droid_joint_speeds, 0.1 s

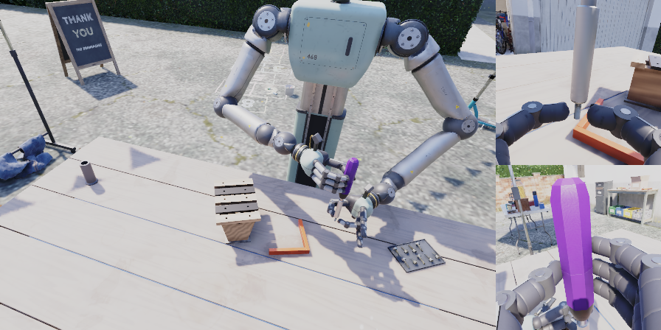R joints 22 26 -54 107 -8 -5 123, 528 137 278, 49 87 -2, 87 -49 1, 21, tips 0 -21 145, 23 18 146, 0 18 146, -23 18 146. L joints 16 50 -74 92 37 19 137, 532 141 122, 78 -63 2, -63 -78 0, 14, tips 0 17 128, 23 -100 132, 0 -16 131, -23 -101 130. Torso joints 806. Base. Camera 1213 66 807, -75 -24 -61, -33 94 3

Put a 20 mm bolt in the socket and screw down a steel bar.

[0.00, 0.00, 0.00, 0.00, 0.00, 0.00, 0.00, 0.95, 0.000, 0.000, 0.000, 0.000, 0.000, 0.000, 0.000, 0.000, 0.000, 0.000, 0.000, 0.000, -0.04, 0.04, 0.00, 0.03, 0.03, 0.02, 0.00, 0.88, 0.000, 0.000, 0.000, 0.000, 0.000, 0.000, 0.000, 0.000, 0.000, 0.000, 0.000, 0.000, 0.000, 0.000, 0.000, 0.00]
